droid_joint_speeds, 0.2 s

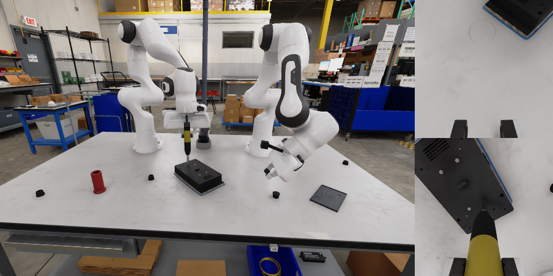R joints 27 -8 19 148 4 39 34, 363 -45 208, 1 0 -100, 17 -98 0, 30. L joints -6 14 4 137 60 49 35, 528 286 122, 0 -67 -74, -100 6 -5, 29. Camera 1169 94 487, -94 -6 -34, -6 100 1

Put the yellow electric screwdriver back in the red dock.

[0.00, 0.00, 0.00, 0.00, 0.00, 0.00, 0.00, 1.00, 0.33, -0.17, -0.11, 0.31, -0.85, -0.90, 0.65, 0.57]
